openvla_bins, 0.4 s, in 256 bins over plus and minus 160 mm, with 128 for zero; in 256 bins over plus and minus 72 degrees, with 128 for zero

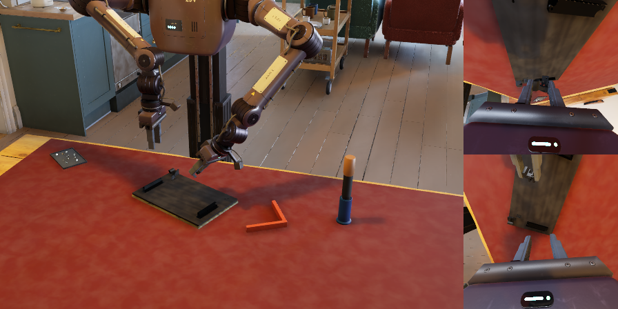R -256 -40 1828, 1 89 46, -30 44 -85, 38. L -118 52 1846, -61 59 53, -55 16 -82, 30. Base. Camera 1007, -1 -89 -46

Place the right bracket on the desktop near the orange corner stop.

128 128 128 128 128 128 88 159 138 126 93 177 138 0 128 128 128
